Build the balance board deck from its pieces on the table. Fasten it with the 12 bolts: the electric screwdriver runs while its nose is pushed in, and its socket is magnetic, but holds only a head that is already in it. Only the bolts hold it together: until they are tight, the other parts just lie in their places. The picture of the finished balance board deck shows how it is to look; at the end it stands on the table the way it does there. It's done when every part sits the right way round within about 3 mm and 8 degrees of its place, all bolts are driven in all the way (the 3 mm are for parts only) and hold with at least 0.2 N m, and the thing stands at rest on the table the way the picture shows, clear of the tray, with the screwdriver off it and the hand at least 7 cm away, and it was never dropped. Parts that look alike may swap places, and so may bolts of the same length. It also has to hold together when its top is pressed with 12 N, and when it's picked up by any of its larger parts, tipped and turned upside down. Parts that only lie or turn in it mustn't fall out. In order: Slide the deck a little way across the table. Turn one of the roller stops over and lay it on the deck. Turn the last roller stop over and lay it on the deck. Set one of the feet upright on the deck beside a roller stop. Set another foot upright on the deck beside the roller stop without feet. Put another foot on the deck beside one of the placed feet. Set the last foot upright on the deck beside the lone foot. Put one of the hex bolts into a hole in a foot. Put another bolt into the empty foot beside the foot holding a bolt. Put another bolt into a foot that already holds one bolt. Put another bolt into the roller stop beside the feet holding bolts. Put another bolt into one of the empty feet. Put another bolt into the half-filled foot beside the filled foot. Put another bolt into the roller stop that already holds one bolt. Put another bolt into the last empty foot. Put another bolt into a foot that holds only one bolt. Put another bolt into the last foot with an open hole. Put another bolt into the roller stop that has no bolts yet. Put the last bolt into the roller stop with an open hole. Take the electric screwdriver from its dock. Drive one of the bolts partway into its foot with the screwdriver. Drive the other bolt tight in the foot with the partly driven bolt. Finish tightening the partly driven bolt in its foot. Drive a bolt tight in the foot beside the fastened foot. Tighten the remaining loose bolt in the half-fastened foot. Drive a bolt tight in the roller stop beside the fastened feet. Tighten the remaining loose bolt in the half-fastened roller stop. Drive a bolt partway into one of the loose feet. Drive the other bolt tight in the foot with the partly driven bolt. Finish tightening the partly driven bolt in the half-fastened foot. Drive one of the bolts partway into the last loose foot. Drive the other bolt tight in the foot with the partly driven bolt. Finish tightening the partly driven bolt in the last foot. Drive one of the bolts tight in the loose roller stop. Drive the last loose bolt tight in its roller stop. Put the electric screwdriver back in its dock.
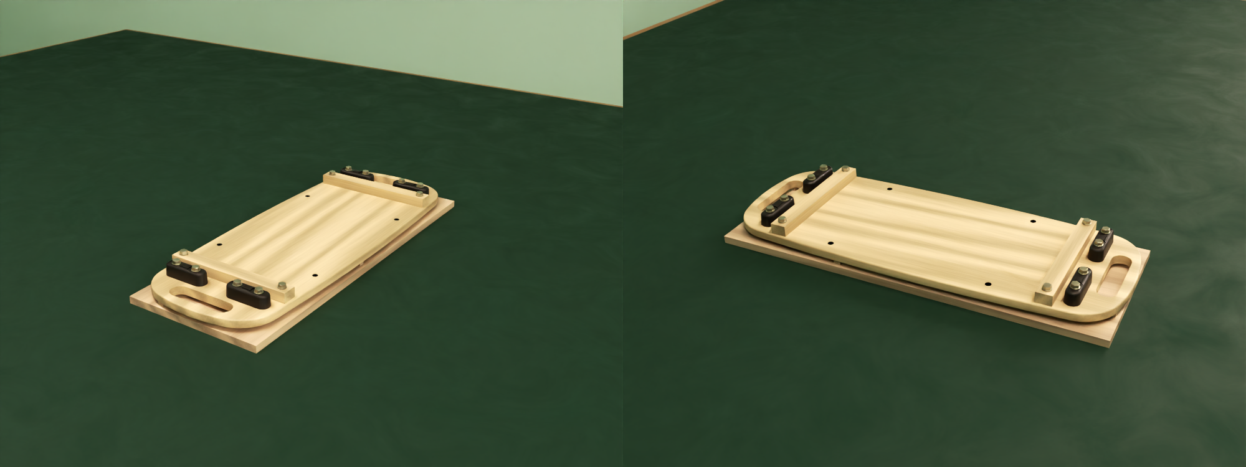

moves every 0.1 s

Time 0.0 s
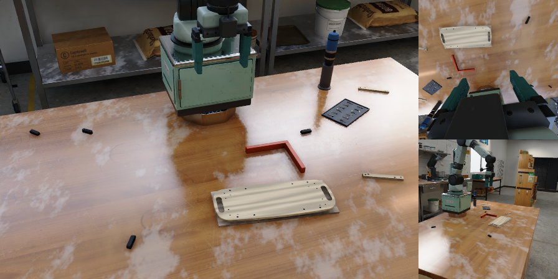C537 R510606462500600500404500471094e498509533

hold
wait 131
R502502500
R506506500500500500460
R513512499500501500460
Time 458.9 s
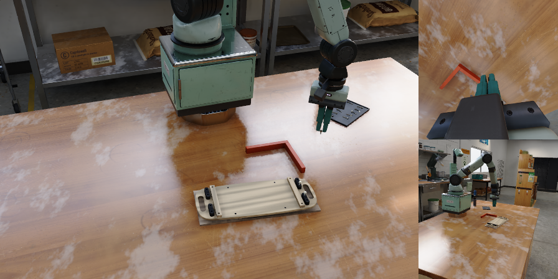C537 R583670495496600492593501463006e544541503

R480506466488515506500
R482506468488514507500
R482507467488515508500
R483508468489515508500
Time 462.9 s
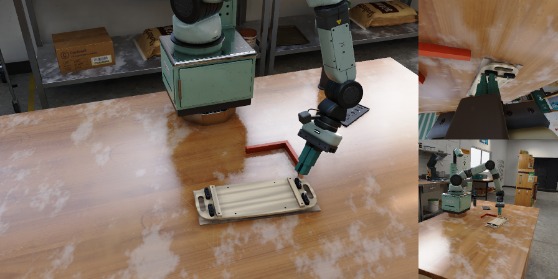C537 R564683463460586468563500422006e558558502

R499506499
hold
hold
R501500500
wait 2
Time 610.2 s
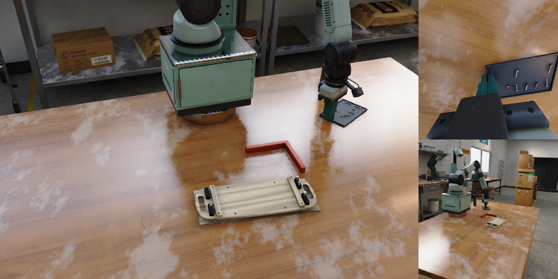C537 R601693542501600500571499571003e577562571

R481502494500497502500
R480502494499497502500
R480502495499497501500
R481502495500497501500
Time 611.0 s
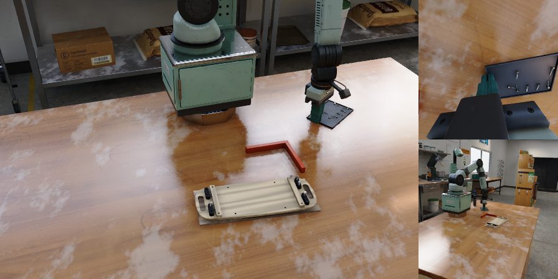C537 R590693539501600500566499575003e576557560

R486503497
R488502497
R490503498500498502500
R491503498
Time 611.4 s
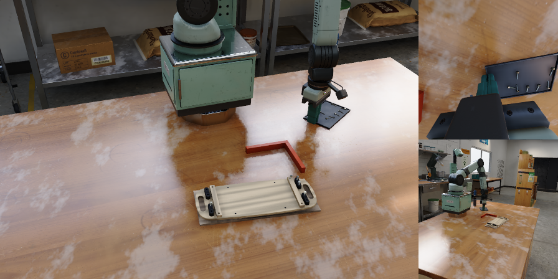C537 R587693538501600501566499576003e576555556

hold
hold
R494503499
hold
hold
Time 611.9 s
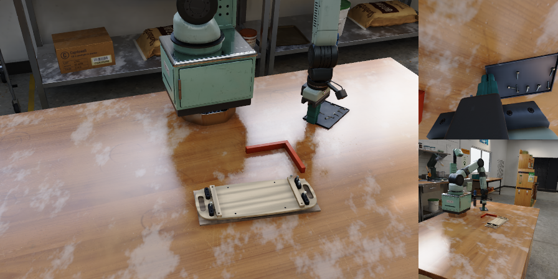C537 R587693538501600501565499576003e576555556

R495502499499499501514e499499487
R495500499499499501507
R496499500
hold
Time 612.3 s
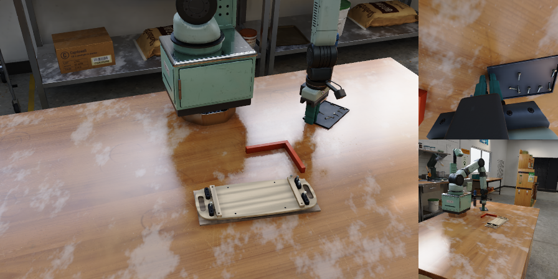C537 R586693538500600500565500576010e575554553

hold
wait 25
R499499499
R500497499
R500493501500500501500
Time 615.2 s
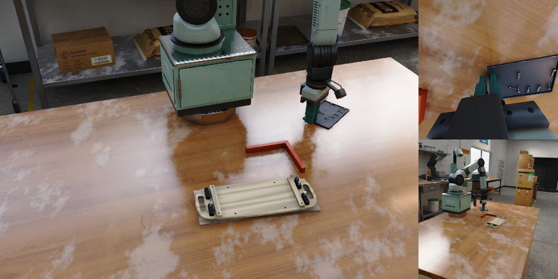C537 R586692538500600500565500576010e575554553

R501489505500501501505
R503484511501502501500
R505479516501504501500
R507474522502506502497
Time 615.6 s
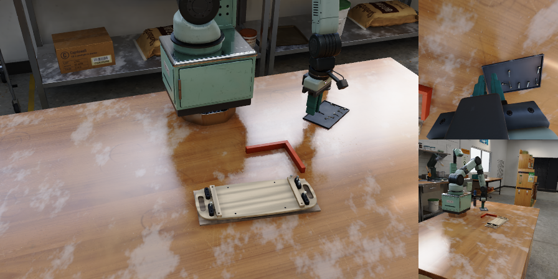C537 R587684543499600501568500574015e572550564

R508472527502507503500
R509475528503507503500
R508482526502506503507
R507487522502505502500
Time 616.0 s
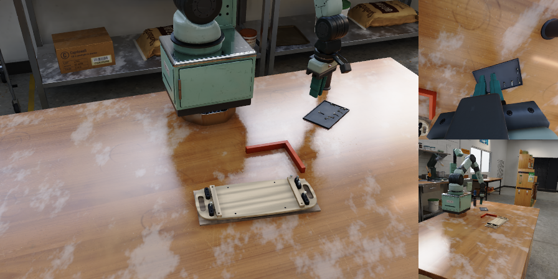C537 R590676552495600505574500567012e566546579

R505491517502504502500
R503496510501503501500
R502500506
hold
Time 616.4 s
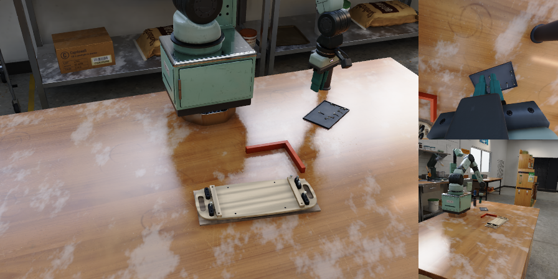C537 R592674558494600506577501564012e564546583

hold
R501500500
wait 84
R500499500
R499496501
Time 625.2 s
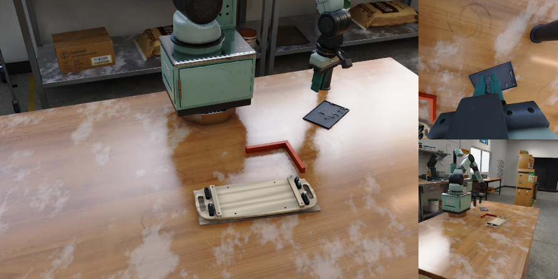C537 R592674558494600506577500564012e565546583

R500493501501501500500
R500492499502503501500
R501492498503506502500
R501493497505508502500
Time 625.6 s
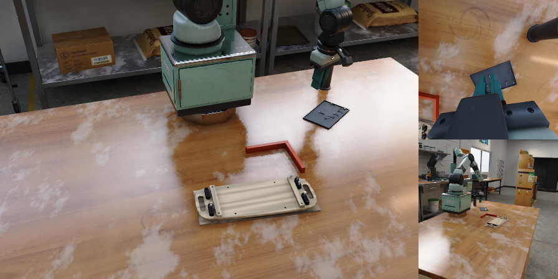C537 R592671557493599508578500562012e564544582

R502495497507512502500
R502498496508515503500
R503501496509517503500
R503503495510517503500
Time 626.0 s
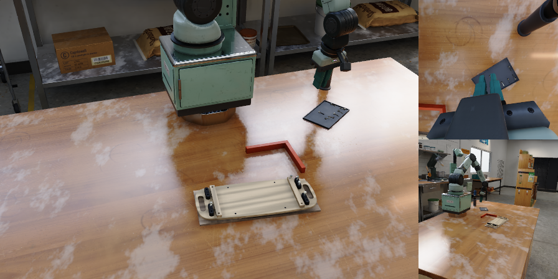C537 R593669556493597521590497544012e566544576

R504503494510517502500
R504503495509517502500
R503503495509517502500
R503504494510518502500
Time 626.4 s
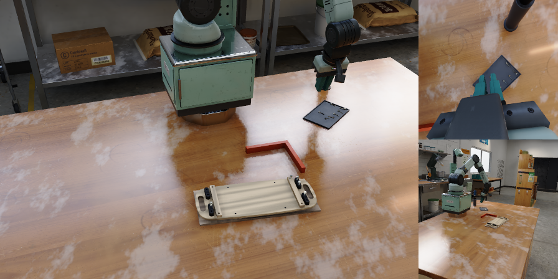C537 R595671554496594533597496524012e570547567

R503504494510518501500
R503504495509518501500
R503504495509518500500
R504504495508518500500e505507482
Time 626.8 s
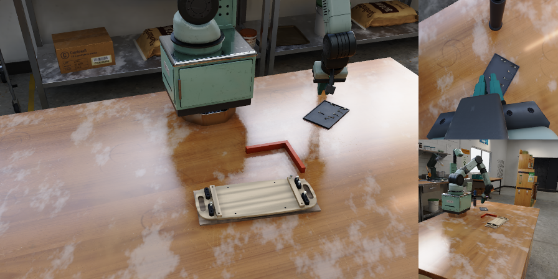C537 R596672552505589546600496497012e572549557

R504504494508519499500
R504504495508519499500
R503504495508518499500
R503505494508519498500
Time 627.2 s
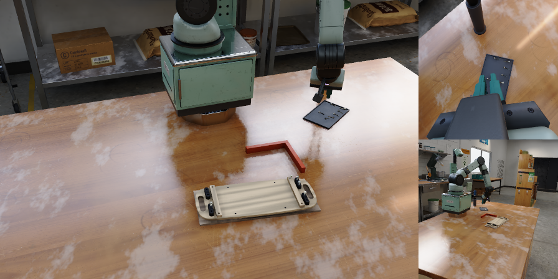C537 R598674550519583553595497470012e574552549

R503506494507519498500e503508485
R503506494507519498500
R503506495506518497500
R503506495506519497500
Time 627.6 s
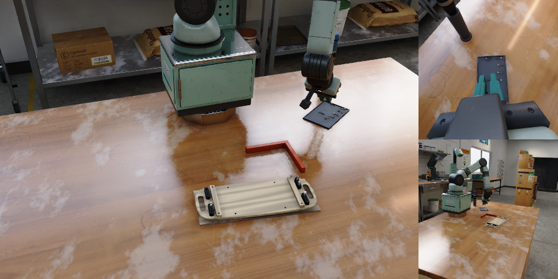C537 R599676547538576553582499443012e575555543

R503506495505519497500
R503506495505520497500e504511493
R502506495504519496500
R502506495504520496500
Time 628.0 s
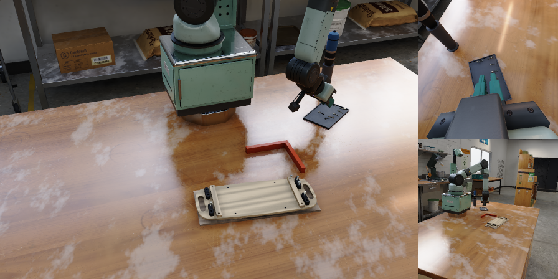C537 R600679545555570545563500422012e576559539

R503507495503518496500
R503508496502517497500
R502510497502514497500
R501510497502511497500
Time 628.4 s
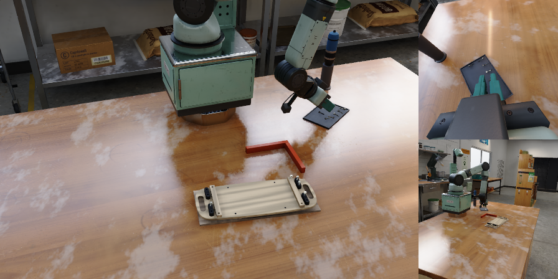C537 R602682543568566532543501410012e578565537

R501510498501508498500e506516502
R500508499
R500506500
R500504499500501500500
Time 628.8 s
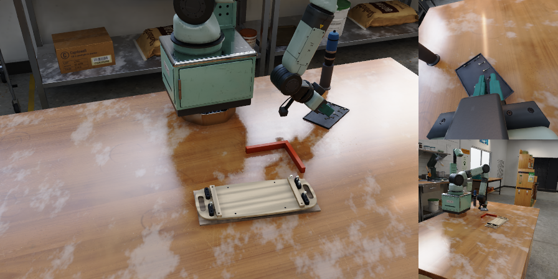C537 R602685543571565528536501407012e580570537

hold
R500501500500500500500
hold
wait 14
R500501500
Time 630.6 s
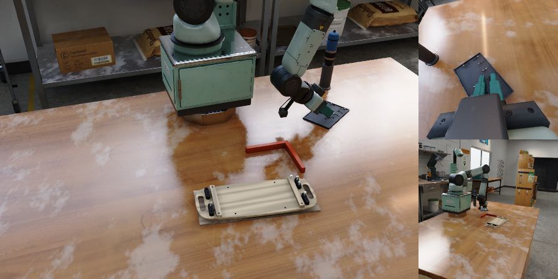C537 R602686543571565528536501407012e580571537

R500504500
R500506500
R500506499
R500505499
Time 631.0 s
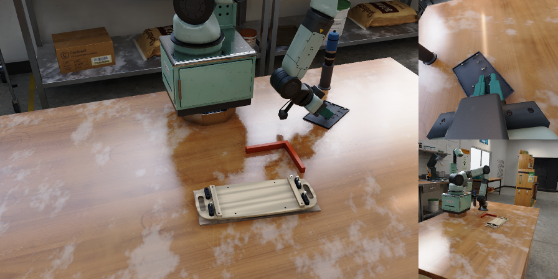C537 R602688543571565528536501407012e581573537

R500505500
hold
R500502500
hold
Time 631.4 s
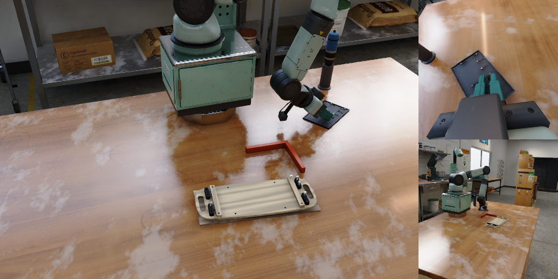C537 R602690543571565528536501407012e581574537

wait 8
R500500500500500500496
hold
hold
R500500500500500500497
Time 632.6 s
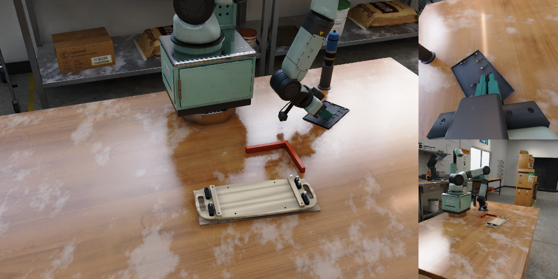C537 R602690543571565528536501407007e581574536

hold
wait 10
R500498500
R500496499
R499492497499500501500
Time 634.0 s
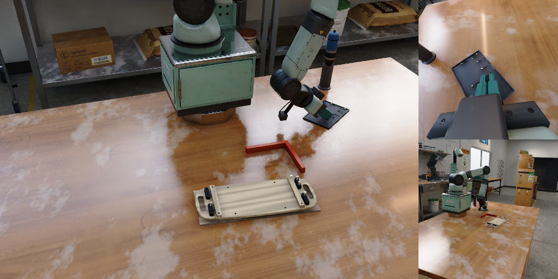C537 R602689543571565528536501407006e581573536

R499488495498501502500
R497484490496502503500
R495482484494502505500
R492482476492503508500e488467511
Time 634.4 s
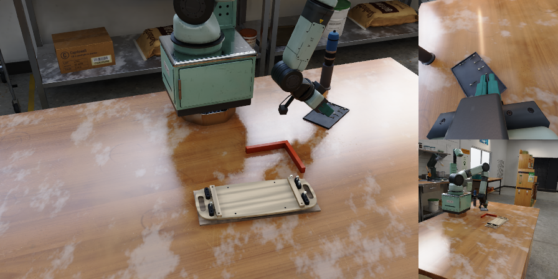C537 R601684539569568524534498406006e578564538

R491483470490504511500
R488485465488506513500
R487486463488507514500
R487487462489507514500
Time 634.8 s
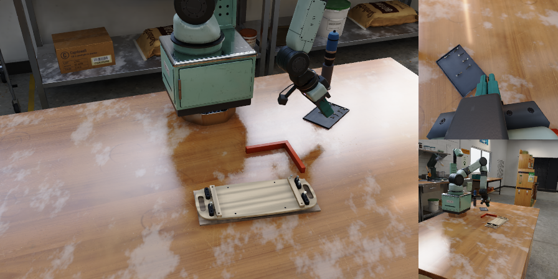C537 R596677527559580509529489405006e572551542

R488487461489508515500
R487489461490508515500
R486491462492509515500
R485493461493510516500
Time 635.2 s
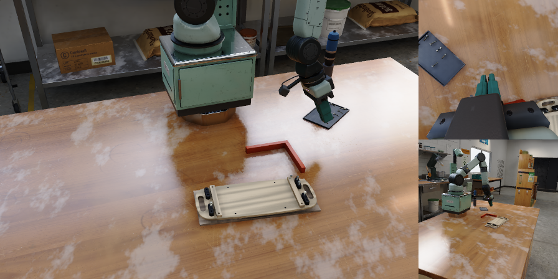C537 R590672509538592490521481404006e565541542

R487494461494510516500
R487495461495510516500
R487496460496511516500
R487497459498512515500
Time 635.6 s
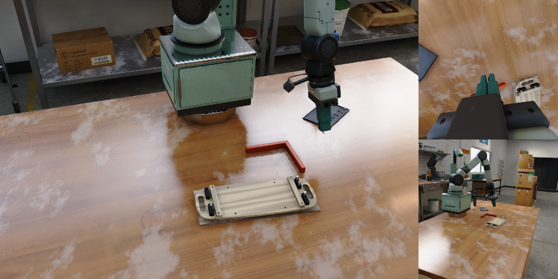C537 R585670495517596480513478403006e557537528

R486499458499512515500
R485501461501512515500
R486502463502512515500
R487503463504512515500
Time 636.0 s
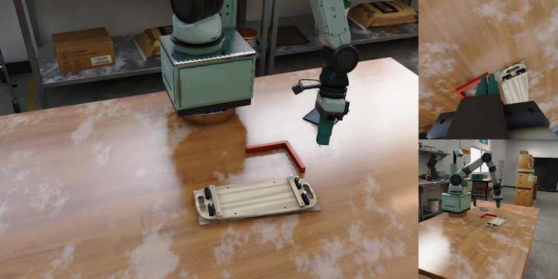C537 R579670477490597479499479402006e548542506

R487503462505512514500
R487505461506513513500
R488507462507513513500
R487510461508513513500
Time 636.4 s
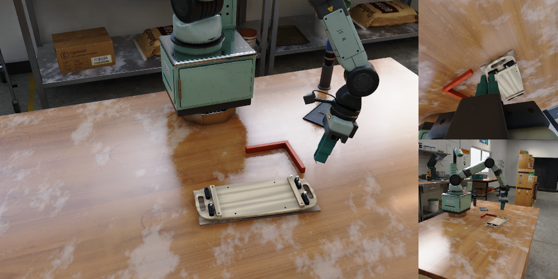C537 R574672461469595492485486402006e546554493

R486511460509512511500
R485512462509512510500
R487513466509511508500
R491514475507508507500
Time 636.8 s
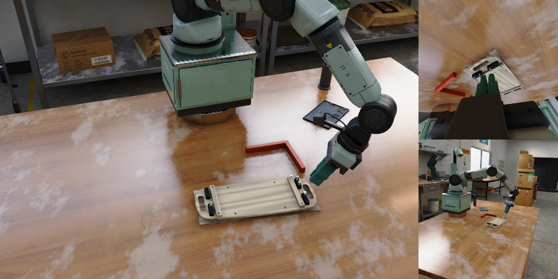C537 R568677446456589510470496405006e546574483

R493514481506506505500
R498511489504503503500
R499508494501502501500
R501505498
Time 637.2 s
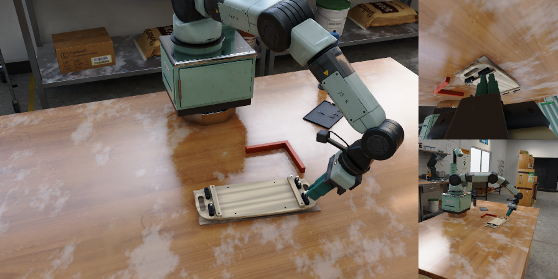C537 R566682441452586519464501407006e546588480

hold
R501501499
hold
hold
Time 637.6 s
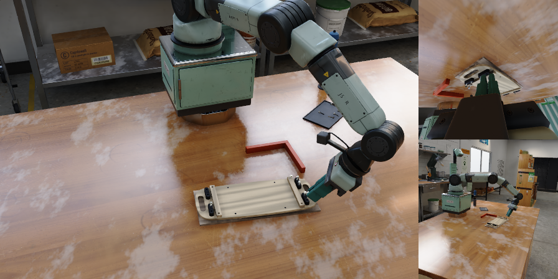C537 R567682440452586519464500407006e546589480

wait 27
R500501501
R500503502
R500504502
R500504502
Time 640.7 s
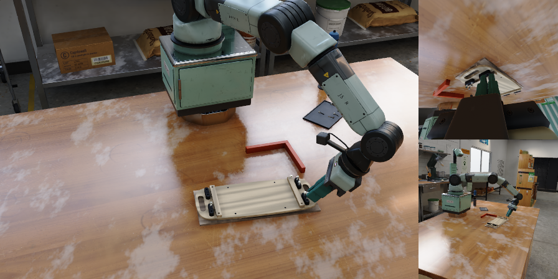C537 R567683441452586519464500407006e546589480

R500503501
R500502501
hold
hold
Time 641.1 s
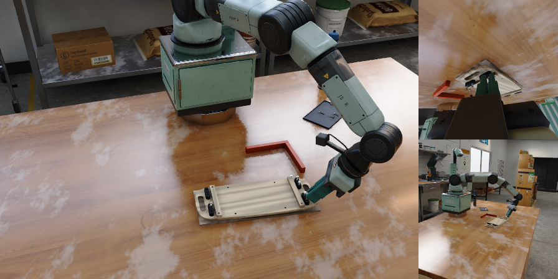C537 R567684441452586519464500407006e546589480

hold
hold
hold
R501500500
R502500500
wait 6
R499500500
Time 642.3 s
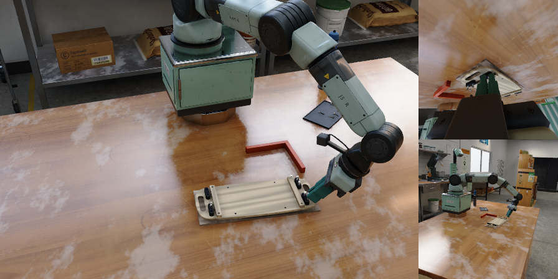C537 R567684441452586519464500407006e547590480

R498500500
hold
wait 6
R501500500
hold
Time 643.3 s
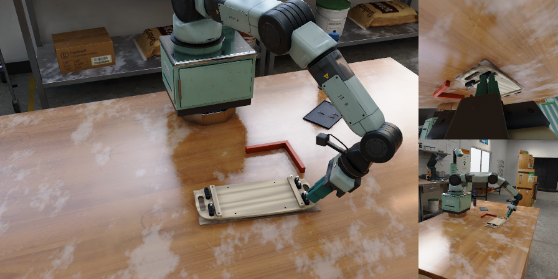C537 R567684441452586519464500407006e546589480

hold
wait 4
R500501500
hold
R500502500
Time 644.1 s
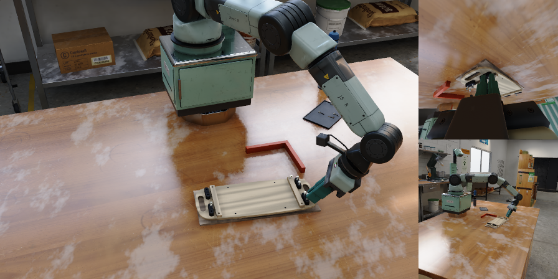C537 R567684441452586519464500407006e547590480

R500502500
R500503500
hold
R500502500
